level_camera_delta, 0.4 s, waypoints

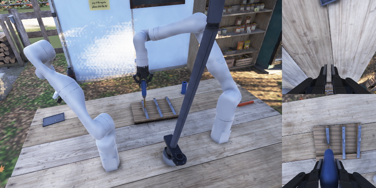R -12 595 992, 1 100 -1, 100 -1 10, 32. L -476 724 962, 41 91 6, -12 -1 99, 10. Camera 1596, -3 56 83, 100 5 0

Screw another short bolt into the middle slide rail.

R500499500500500500490 L454503497482445509500
